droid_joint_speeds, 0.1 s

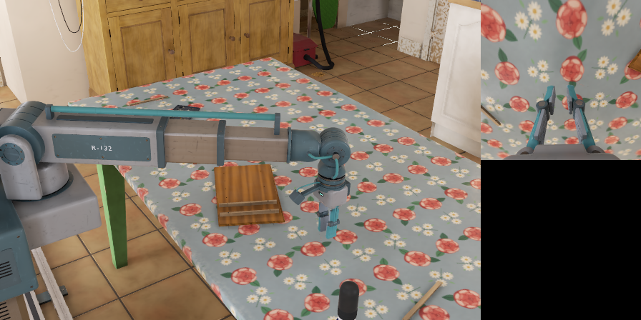R joints 34 88 110 122 0 -88 -30, 626 -380 78, 0 1 -100, 6 100 1, 20. Torso joints 605. Base. Camera -121 -1232 914, 44 75 -50, 86 -52 -2

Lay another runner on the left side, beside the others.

[0.20, 0.01, 0.083, 0.083, -0.02, 0.00, -0.48, 0.79, 0.000, 0.000, 0.000, 0.00]
